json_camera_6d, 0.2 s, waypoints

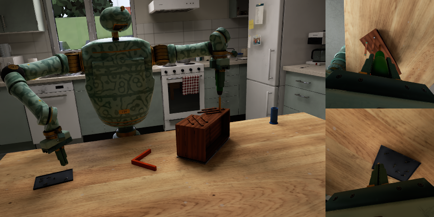R -411 223 1026, 20 93 30, -54 36 -76, 2. L 270 -117 1168, 6 96 28, 20 26 -94, 35. Base. Camera 538, -7 -96 -28
{"right": {"position": [-0.411, 0.223, 1.026], "rotation": [0.820, 0.010, -0.572, -0.536, 0.360, -0.763], "gripper": 0.002}, "left": {"position": [0.270, -0.117, 1.168], "rotation": [0.977, -0.118, 0.177, 0.203, 0.263, -0.943], "gripper": 0.035}, "base": [0.000, 0.000, 0.000]}

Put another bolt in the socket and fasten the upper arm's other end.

{"right": {"position": [-0.393, 0.200, 1.030], "rotation": [0.832, -0.127, -0.541, -0.437, 0.451, -0.778], "gripper": 0.000}, "left": {"position": [0.270, -0.111, 1.170], "rotation": [0.977, -0.121, 0.176, 0.202, 0.265, -0.943], "gripper": 0.025}, "base": [0.000, 0.000, 0.000]}
